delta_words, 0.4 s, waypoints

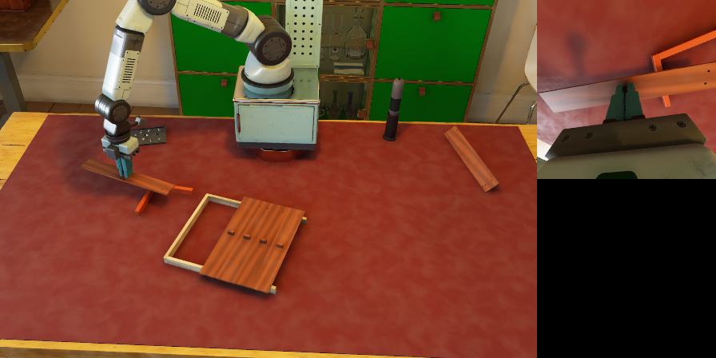R -430 1057 1299, 0 100 0, 91 0 -42, 7. Camera 1129, 0 64 77, 100 1 0

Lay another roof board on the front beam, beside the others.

R right 59 up 5 near 54 ccw 26 close 7
